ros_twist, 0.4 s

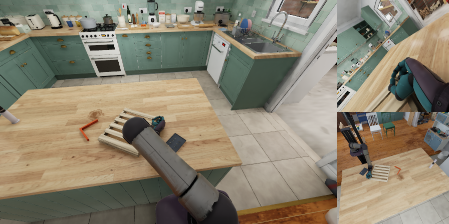R 684 149 54, 94 31 -12, 32 -95 2, 0, tips 18 38 106, 19 53 108, 7 44 69, -10 41 61, -22 40 56. Base. Camera 23 145 766, 70 -9 -71, -13 -99 0

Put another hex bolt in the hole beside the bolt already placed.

twist: {linear: {x: 0.001, y: 0.000, z: -0.008}, angular: {x: 0.00, y: 0.00, z: 0.00}}
gripper: {position: 0.000}
thumb: {thumb_x: 0.000, thumb_y: 0.000, thumb_z: 0.000}
index: {index_x: 0.000, index_y: 0.000, index_z: 0.000}
middle: {middle_x: 0.000, middle_y: 0.000, middle_z: 0.000}
ring: {ring_x: 0.000, ring_y: 0.000, ring_z: 0.000}
little: {little_x: 0.000, little_y: 0.000, little_z: 0.000}
cmd_vel: {linear: {x: 0.000, y: 0.000}, angular: {z: 0.000}}
